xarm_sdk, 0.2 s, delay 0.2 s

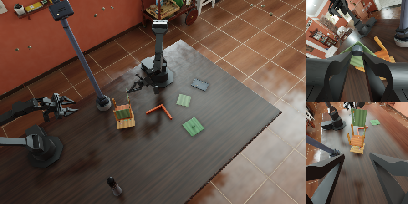R 136 -195 323, 20 75 -63, 97 -25 1, 50. L 212 117 273, -10 -94 -33, -63 32 -70, 20. Camera 941 -272 1317, -46 34 -82, 63 77 -3
right.set_servo_cartesian([135.6, -194.7, 322.7, 179.5, -51.1, 76.1])
right.set_gripper_position(643)
left.set_servo_cartesian([212.4, 117.4, 272.7, -115.1, -39.0, -170.0])
left.set_gripper_position(255)

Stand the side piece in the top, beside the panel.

right.set_servo_cartesian([135.6, -194.7, 322.6, 179.5, -51.0, 76.1])
right.set_gripper_position(650)
left.set_servo_cartesian([209.8, 118.4, 267.0, -114.2, -37.9, -170.8])
left.set_gripper_position(195)
